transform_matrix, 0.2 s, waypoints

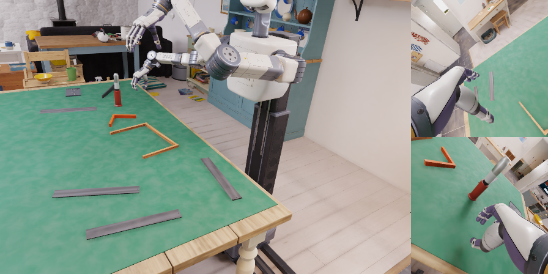R 303 -792 78, 3 0 -100, 100 2 3, 43, tips 15 18 124, 23 76 125, 6 76 125, -10 40 66, -22 39 59. L 587 -47 504, 0 0 -100, -100 0 0, 96, tips 15 12 123, 21 -106 124, 4 -106 125, -13 -107 122, -28 -104 102. Base. Camera 1045 1004 733, -52 -72 -46, -83 56 6
right matrix: -0.018 0.999 0.034 0.303 1.000 0.018 -0.003 -0.792 -0.004 0.034 -0.999 0.078; gripper: 0.043; thumb: 0.015 0.018 0.124; index: 0.023 0.076 0.125; middle: 0.006 0.076 0.125; ring: -0.010 0.040 0.066; little: -0.022 0.039 0.059
left matrix: 0.001 -1.000 0.001 0.587 -1.000 -0.001 -0.001 -0.047 0.001 -0.001 -1.000 0.504; gripper: 0.096; thumb: 0.015 0.012 0.123; index: 0.021 -0.106 0.124; middle: 0.004 -0.106 0.125; ring: -0.013 -0.107 0.122; little: -0.028 -0.104 0.102
base: 0.000 0.000 0.000

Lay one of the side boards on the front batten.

right matrix: -0.018 0.999 0.035 0.303 1.000 0.018 -0.004 -0.792 -0.004 0.035 -0.999 0.078; thumb: 0.015 0.017 0.124; little: -0.021 0.039 0.059
left matrix: 0.002 -1.000 0.001 0.587 -1.000 -0.002 0.000 -0.047 0.000 -0.001 -1.000 0.504
base: -0.002 -0.025 0.041
